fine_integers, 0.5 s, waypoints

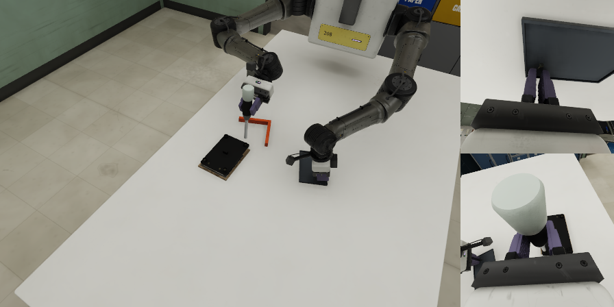R 682 -145 201, 91 -1 -40, -2 -100 0, 31. L 682 153 27, -7 25 -97, -97 -26 1, 8. Base. Camera 1404 203 865, -58 -33 -74, -50 87 0
68197,-14453,20059,26254,-204,17094,3099,68207,15307,2724,-23573,18061,3169,842,0,0,0

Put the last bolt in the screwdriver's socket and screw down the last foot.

68208,-14455,20140,26241,-201,17115,48,68162,15342,1845,-23560,18031,2988,548,5,0,-2
